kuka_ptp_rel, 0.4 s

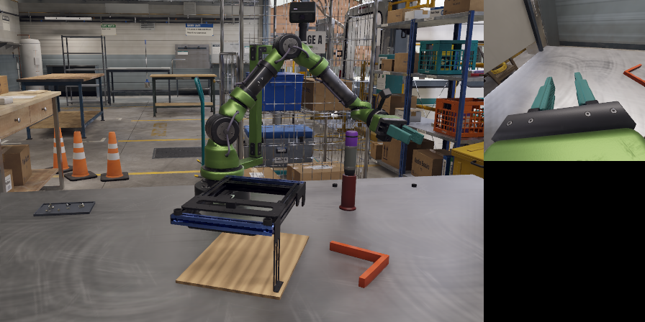R joints -54 35 -7 99 -110 78 -76, 481 246 205, 88 -41 -25, -40 -91 10, 40. Camera 859 -1052 431, -58 78 -22, 80 60 0

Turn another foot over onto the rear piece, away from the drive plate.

PTP_REL {A1 0.45, A2 4.73, A3 8.08, A4 -2.61, A5 -6.77, A6 -5.92, A7 5.39}
